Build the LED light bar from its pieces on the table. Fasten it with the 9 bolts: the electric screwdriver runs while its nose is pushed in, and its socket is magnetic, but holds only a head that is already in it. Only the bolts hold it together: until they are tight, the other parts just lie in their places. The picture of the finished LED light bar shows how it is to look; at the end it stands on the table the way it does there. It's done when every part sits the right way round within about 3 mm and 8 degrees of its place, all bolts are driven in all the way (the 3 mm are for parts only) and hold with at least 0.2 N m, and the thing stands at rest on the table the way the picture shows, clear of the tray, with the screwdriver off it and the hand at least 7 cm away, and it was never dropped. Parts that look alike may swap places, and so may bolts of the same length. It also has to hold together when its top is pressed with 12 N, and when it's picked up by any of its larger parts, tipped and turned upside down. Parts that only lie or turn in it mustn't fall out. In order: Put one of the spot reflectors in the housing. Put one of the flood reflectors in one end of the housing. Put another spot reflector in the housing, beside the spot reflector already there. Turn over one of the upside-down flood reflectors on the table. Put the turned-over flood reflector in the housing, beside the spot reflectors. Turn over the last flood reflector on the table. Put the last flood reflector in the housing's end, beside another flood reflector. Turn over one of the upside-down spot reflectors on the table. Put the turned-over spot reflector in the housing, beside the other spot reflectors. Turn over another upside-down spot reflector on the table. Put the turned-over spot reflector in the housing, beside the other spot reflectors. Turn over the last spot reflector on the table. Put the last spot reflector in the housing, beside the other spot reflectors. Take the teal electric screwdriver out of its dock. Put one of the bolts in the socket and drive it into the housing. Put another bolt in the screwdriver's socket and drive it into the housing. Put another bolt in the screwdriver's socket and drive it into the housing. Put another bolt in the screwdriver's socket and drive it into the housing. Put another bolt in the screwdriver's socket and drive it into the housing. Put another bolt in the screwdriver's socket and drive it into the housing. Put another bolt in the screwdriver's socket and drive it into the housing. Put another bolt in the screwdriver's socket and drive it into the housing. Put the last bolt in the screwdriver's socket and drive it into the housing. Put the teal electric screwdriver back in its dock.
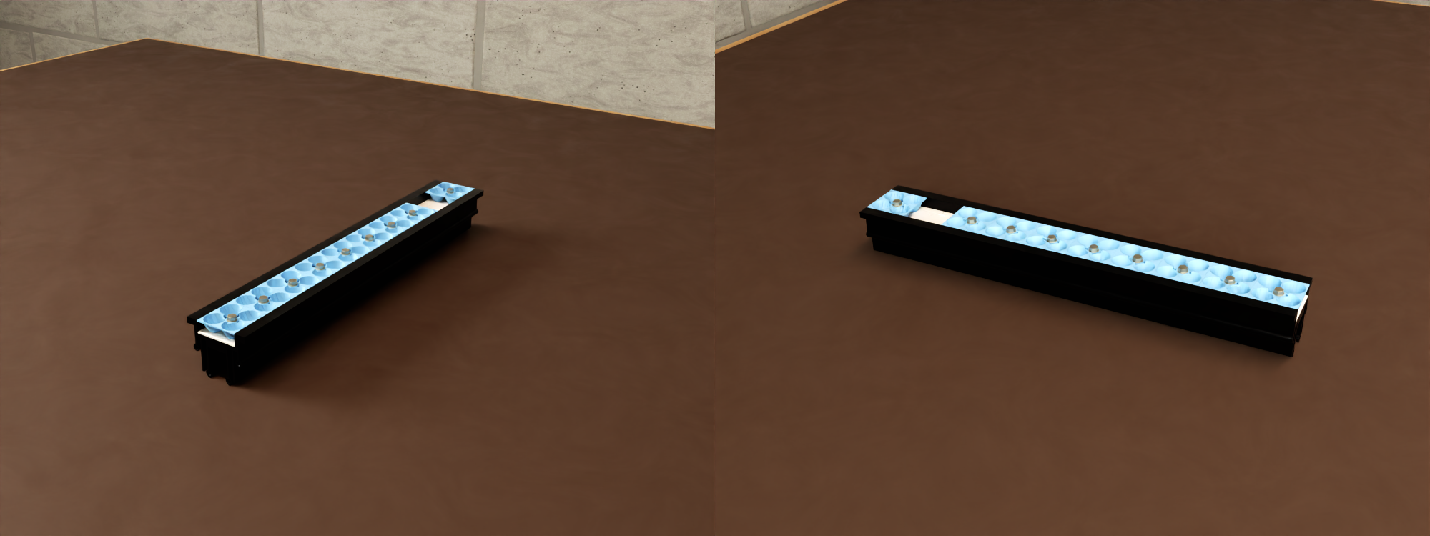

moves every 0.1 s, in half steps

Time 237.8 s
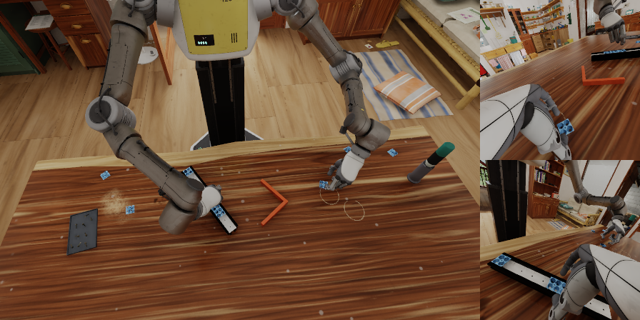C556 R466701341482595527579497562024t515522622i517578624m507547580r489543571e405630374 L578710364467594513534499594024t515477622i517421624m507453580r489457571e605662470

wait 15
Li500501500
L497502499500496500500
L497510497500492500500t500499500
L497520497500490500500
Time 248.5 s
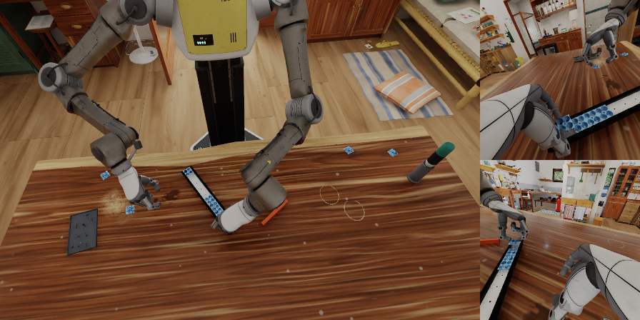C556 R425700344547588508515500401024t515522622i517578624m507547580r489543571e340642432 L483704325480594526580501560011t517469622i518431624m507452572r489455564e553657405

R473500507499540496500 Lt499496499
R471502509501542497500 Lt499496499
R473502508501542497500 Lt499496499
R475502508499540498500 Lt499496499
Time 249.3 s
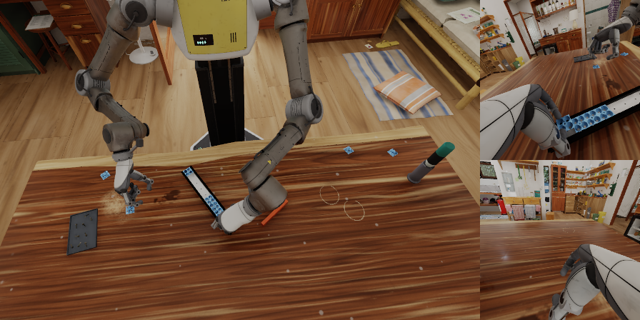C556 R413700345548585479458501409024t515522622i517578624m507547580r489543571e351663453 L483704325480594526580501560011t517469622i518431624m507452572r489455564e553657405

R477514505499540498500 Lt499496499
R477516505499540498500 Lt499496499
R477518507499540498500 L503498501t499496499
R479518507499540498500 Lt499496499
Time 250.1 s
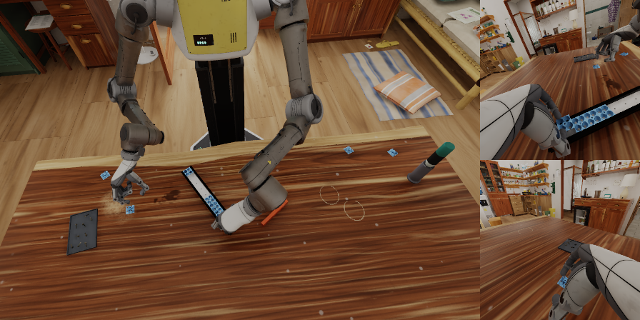C556 R403706345532583454417501444024t515522622i517578624m507547580r489543571e371680462 L483704325480594526580501560011t517469622i518431624m507452572r489455564e553657405

R481518506500540500500 Lt499496499
R483516505500538500500 Lt499496499
R487512504498530501500 Lt499496499
R490508503498520501500 Lt499496499
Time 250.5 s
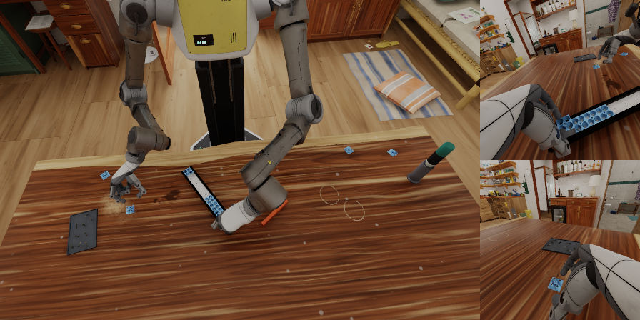C556 R397709346518582445405501470024t515522622i517578624m507547580r489543571e381684462 L483704325480594526580501560011t517469622i518431624m507452572r489455564e553657405

R494504502500512500500 Lt499496499
Lt499496499
Lt499496499
Lt499496499
Lt499496499
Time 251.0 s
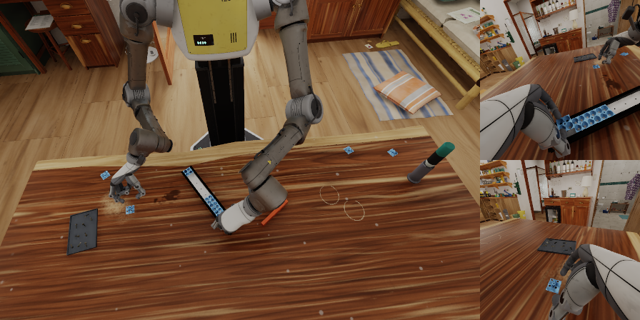C556 R396710346516582445403502475024t515522622i517578624m507547580r489543571e383685461 L483704325480594526580501560011t517469622i518431624m507452572r489455564e553657405

Lt499496499
Lt499496499
Lt499496499
Lt499496499
Lt499496499
Lt499496499
Lt499496499
Lt499496499
Lt499496499
Lt499496499
Lt499496499
Lt499496499
Lt499496499
Lt499496499
Lt499496499
Lt499496499
Lt499496499
Lt499496499
Lt499496499
Lt499496499
Lt499496499
Lt499496499
Lt499496499
Lt499496499
Lt499496499
Lt499496499
Lt499496499
Lt499496499
Lt499496499
Lt499496499
Lt499496498
Lt499496498
Lt499496499
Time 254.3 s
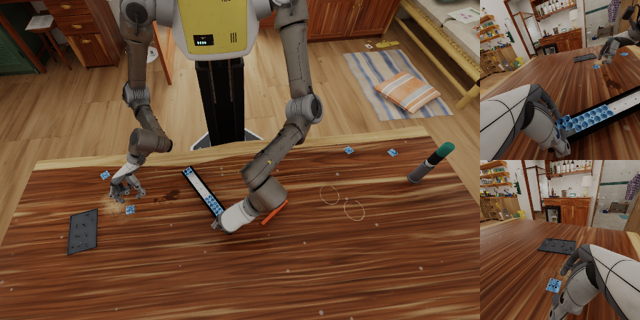C556 R396710346516582445403502475024t515522622i517578624m507547580r489543571e383685461 L483704325480594526580501560011t517468622i518431624m507452572r489455564e553657405

Lt499497499
Lt499497499
Lt499497499
Lt499496499
Lt499496499
Lt499496499
Lt499496499
Lt499496499
Lt499496499
Lt498496499
Lt498496499
Lt498496499
Lt498496499
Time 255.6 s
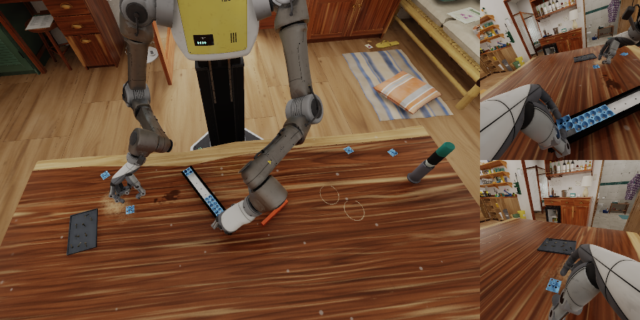C556 R396710346516582445403502475024t515522622i517578624m507547580r489543571e383685461 L483704325480594526580501560011t517469622i518431624m507452572r489455564e553657405

Lt498496499
Lt498497499
Lt498497499
Lt498496499
Lt498496499
Lt498496499
Lt498496499
Lt498496499
Lt498497499
Lt498497499
Lt498496499
Lt498496499
Lt498496499
Lt498496499
Lt498497499
Lt498497499
Lt498496499
Lt498496499
Lt498496499
Lt498496499
Lt498496499
Lt498497499
Lt498497499
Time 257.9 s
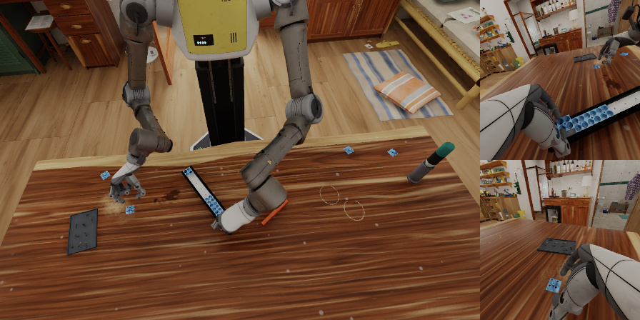C556 R396710346516582445403502475024t515522622i517578624m507547580r489543571e383685461 L483704325480594526580501560011t517468623i518431624m507452572r489455564e553657405

Lt498496499
Lt498496499
Lt498496499
Lt498496499
L501504504t498496499
L501508504499498503500t498496499
L501512504t498497498
L503514503t498497498
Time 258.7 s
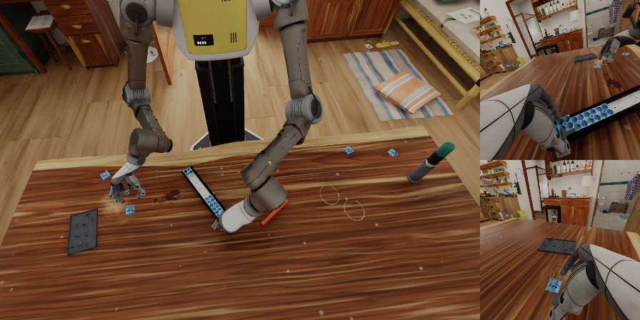C556 R396710346516582445403502475024t515522622i517578624m507547580r489543571e383685461 L483706325479594525579502561011t517468623i518431624m507452572r489455564e553658406

L503512503t498496499
Lt498496499
L501500502t498496499
Lt498496499
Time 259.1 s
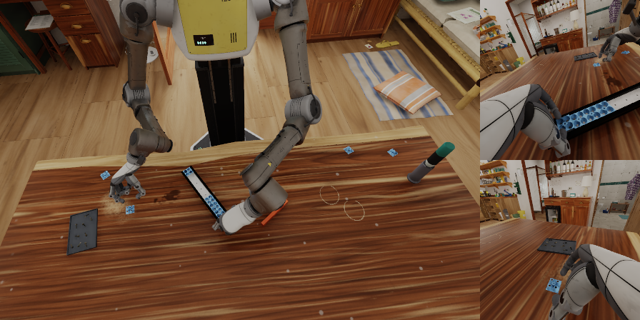C556 R396710346516582445403502475024t515522622i517578624m507547580r489543571e383685461 L483708325479594525579502561011t517469622i518431624m507452572r489455564e553658406

Lt498496499
Lt498496499
Lt498496499
Lt498496499
Lt498496499
Lt498496499
Lt498496499
Lt498496499
Lt498497499
Lt498497499
Lt498496499
Lt498496499
Lt498496499
Lt498496499
Lt498497499
Lt498497499
Lt498496499
Lt498496499
Lt498496499
Lt498496499
Lt498497499
Lt498497499
Lt498496499
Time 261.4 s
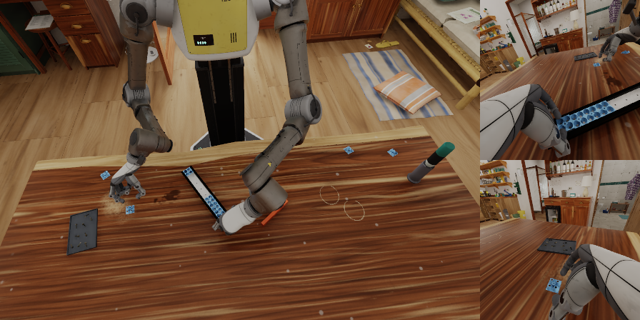C556 R396710346516582445403502475024t515522622i517578624m507547580r489543571e383685461 L483708325479594525579502561011t517468623i518431624m507452572r489455564e553658406

Lt498496499
Lt498496499
Lt498496499
Lt498497499
Lt498497498
Lt499496498
Lt499496499
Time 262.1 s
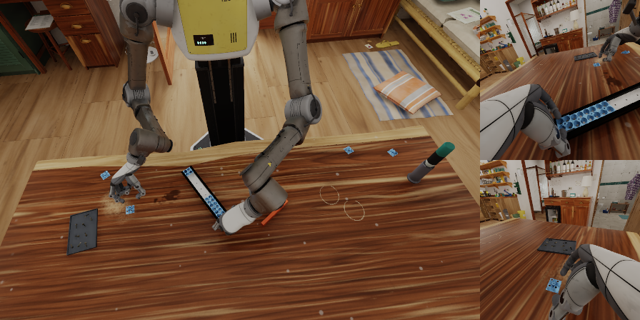C556 R396710346516582445403502475024t515522622i517578624m507547580r489543571e383685461 L483708325479594525579502561011t517469622i518431624m507452572r489455564e553658406

Lt498496499
Lt498496499
Lt498496499
Lt498496499
Lt498496499
Lt498496499
Lt498496499
Lt498496499
Lt498496499
Lt498496499
Lt498496499
Lt498496499
Lt498496499
Lt498496499
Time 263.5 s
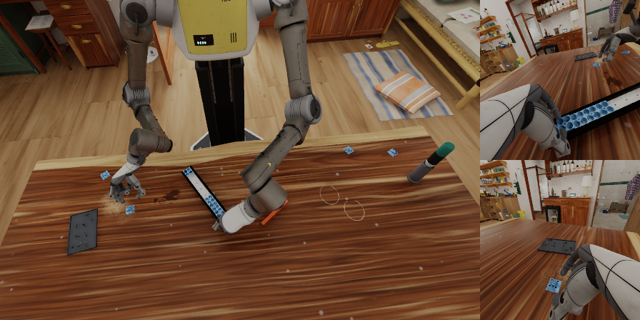C556 R396710346516582445403502475024t515522622i517578624m507547580r489543571e383685461 L483708325479594525579502561011t517468622i518431624m507452572r489455564e553658406

Lt498496499
Lt498496499
Lt499496499
Lt499496499
Lt499496499
Lt499497499
Lt499497499
Lt499496498
Lt499496498
Lt499496499
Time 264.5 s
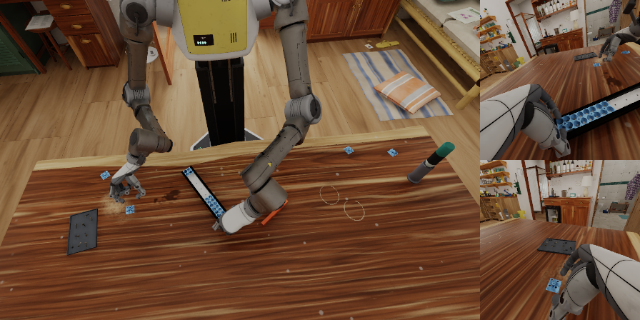C556 R396710346516582445403502475024t515522622i517578624m507547580r489543571e383685461 L483708325479594525579502561011t517468622i518431624m507452572r489455564e553658406

Lt498497499
Lt498497499
Lt498496499
Lt498496499
Lt498496499
Lt498496499
Lt498496499
Lt498496499
Lt498496499
Lt498496499
Lt498496499
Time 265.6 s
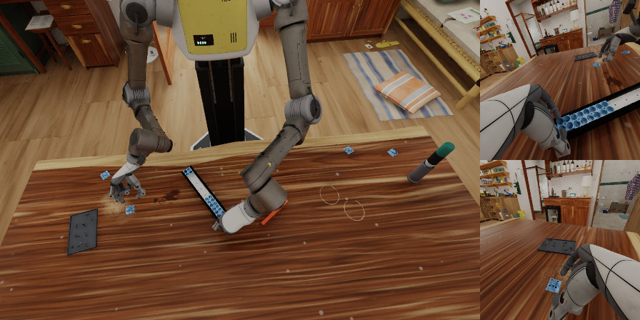C556 R396710346516582445403502475024t515522622i517578624m507547580r489543571e383685461 L483708325479594525579502561011t517468622i518431624m507452572r489455564e553658406

Lt498496499
Lt498496499
Lt498496499
Lt498496499
Lt499496499
Lt499496499
Lt499496499
Lt499497499
Lt499498499i500502499
Lt500499500i500501500
Lt500501500i500499500
hold
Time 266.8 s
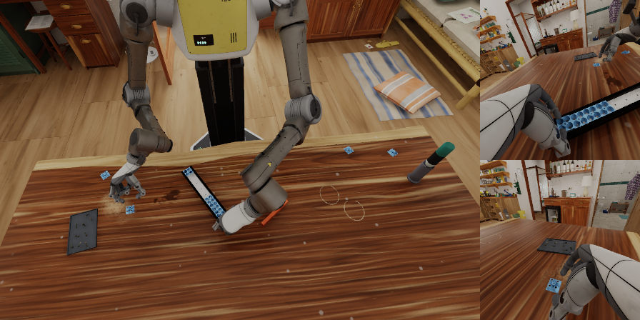C556 R396710346516582445403502475024t515522622i517578624m507547580r489543571e383685461 L483708325479594525579502561011t517468622i518431624m507452572r489455564e553658406

hold
Lt500501500i500499500
Lt499504500i499496500m500501504r500501504
Lm500501506r500501505
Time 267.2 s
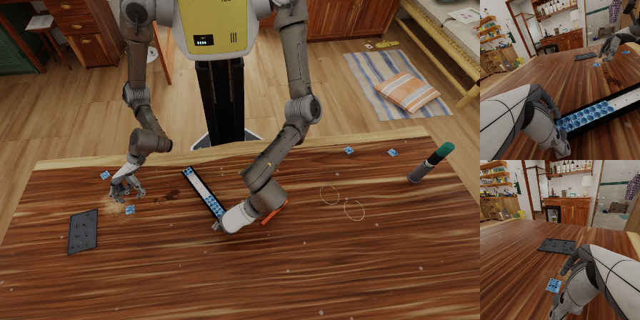C556 R396710346516582445403502475024t515522622i517578624m507547580r489543571e383685461 L483708325479594525579502561013t516470622i518429624m507452572r489455564e553658406

Lm500500506r500501506
Li500498500m500500504
L503496501t500502500i500498500
L503490503m500500502r500500501
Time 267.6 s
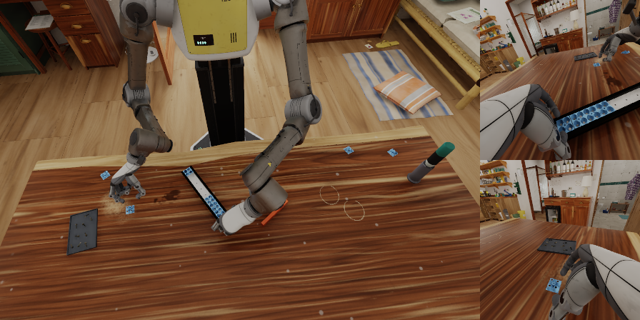C556 R396710346516582445403502475024t515522622i517578624m507547580r489543571e383685461 L483708325479594525579502561018t516473622i517425624m507453579r489456570e553658406

L506482505t500502500i500498500
L509472510t500502500i500498500
L512468511t500502500i500498500
L512472513t500502500i500498500
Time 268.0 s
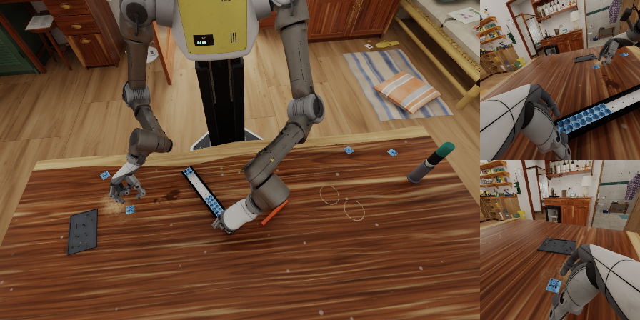C556 R396710346516582445403502475024t515522622i517578624m507547580r489543571e383685461 L485703326479594525579502561022t515476622i517423624m507453580r489456571e556658406

L509480510
L504490507
hold
hold
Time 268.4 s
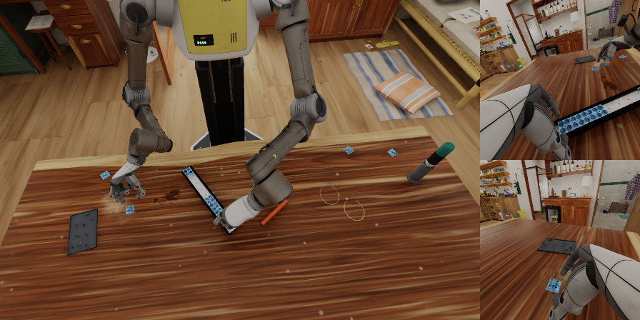C556 R396710346516582445403502475024t515522622i517578624m507547580r489543571e383685461 L486701327479594525579502561024t515477622i517421624m507453580r489456571e557658407

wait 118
Ri500499499
R500498500
R499502496t500504500i500495499m500500499
R495506491t500510498i501490497m500500497r500500497
R493512483t501518496i502484495m500500496e494496481
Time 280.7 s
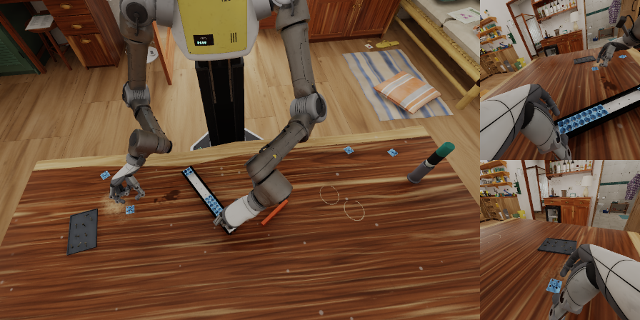C556 R396711345516582445403502475021t515524622i517575623m507547580r489543571e383685461 L486700327479594525579502561024t515477622i517421624m507453580r489456571e557658407

R491514480t501517496i502485495r500500497
R491514480t501518495i503484494m500500497r500500497
R494514487t500511498i501490498m500500497r500500497
R496514495t500512497i502490497m500500497r500500497
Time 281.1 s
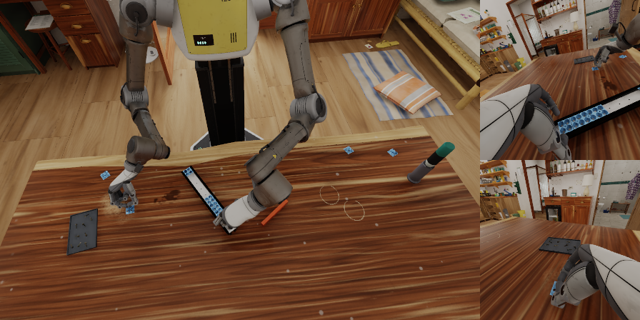C556 R394714340516582445403501475000t519544617i521557617m507547575r489543567e382684457 L486701327479594525579502561024t515477622i517421624m507453580r489456571e557658407

R500510500t500510498i501491498m500500497r500501497
R501506502t498493504i498508506m500500506r500500506
R503502501m500500504
Rm500500504
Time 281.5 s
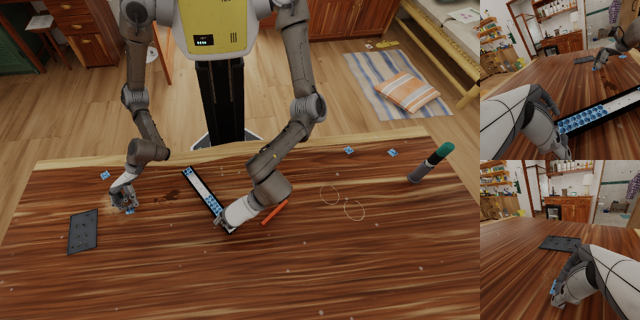C556 R394717340516582445403502475000t518541621i519561623m507546577r489543569e383685458 L486700327479594525579502561024t515477622i517421624m507453580r489456571e557658407

Rm500500502
R501498502m500500502
Rm500500502
Rm499501502
hold
R501498502
hold
R501500502
